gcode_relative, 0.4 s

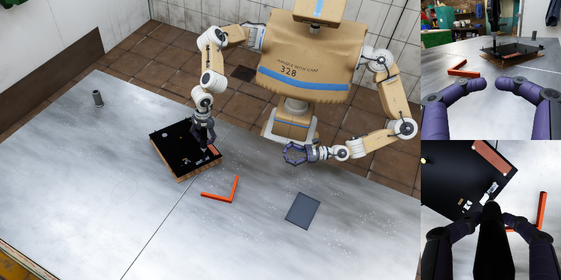R 510 -312 178, 1 0 -100, 6 100 1, 22, tips 0 -18 145, 0 21 146. L 413 7 110, 34 -94 -3, -94 -34 0, 9, tips 0 13 130, 0 -13 131. Base. Camera 1400 45 1270, -62 -23 -75, -34 94 0

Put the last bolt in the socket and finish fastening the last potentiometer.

T1 G91 G1 X-0.9 Y0.2 Z-13.1 A0.0 B0.0 C0.0 S7.2
T2 G91 G1 X-0.3 Y0.2 Z0.2 A0.0 B0.0 C0.0 S9.5
